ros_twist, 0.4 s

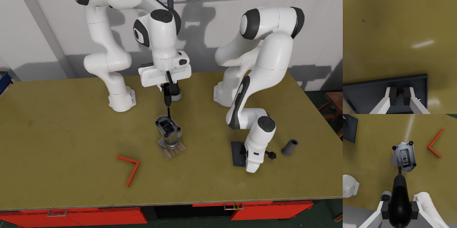R 369 -32 391, 0 0 -100, 26 -96 1, 32. L 512 360 18, 0 0 -100, 95 -30 0, 11. Camera 969 -6 884, -67 -2 -74, 2 100 -4

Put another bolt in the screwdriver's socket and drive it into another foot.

right_twist: {linear: {x: 0.001, y: 0.001, z: -0.002}, angular: {x: 0.00, y: 0.00, z: 0.00}}
right_gripper: {position: 0.000}
left_twist: {linear: {x: 0.000, y: 0.000, z: 0.005}, angular: {x: 0.00, y: 0.00, z: 0.00}}
left_gripper: {position: 0.011}
